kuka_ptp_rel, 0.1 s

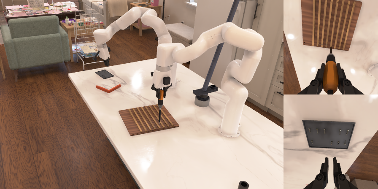R joints -35 28 -11 101 -6 60 -54, 416 -732 857, -23 -2 -97, 21 -98 -3, 11. L joints 12 -12 17 128 4 63 -63, 416 122 997, 1 0 -100, -100 0 -1, 27. Camera 1141 1253 1740, -41 -77 -49, -89 46 2

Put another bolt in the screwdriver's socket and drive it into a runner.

R: PTP_REL {A1 -0.03, A2 0.25, A3 0.00, A4 0.15, A5 0.02, A6 -0.40, A7 0.01}
L: GRIP(1.1)
